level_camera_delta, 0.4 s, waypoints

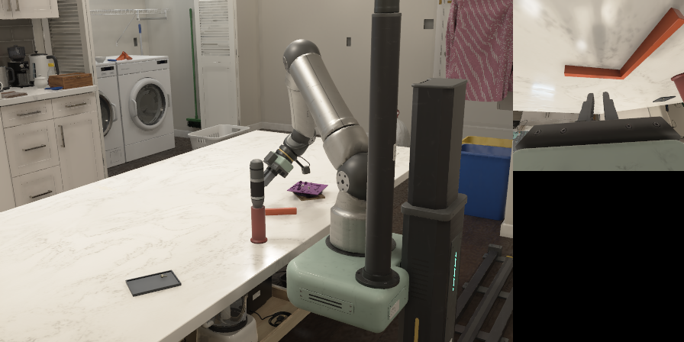R -10 530 1659, -68 69 -24, 33 0 -94, 16. Base. Camera 604, -1 28 96, 100 3 0

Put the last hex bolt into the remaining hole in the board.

R391498394512494469500
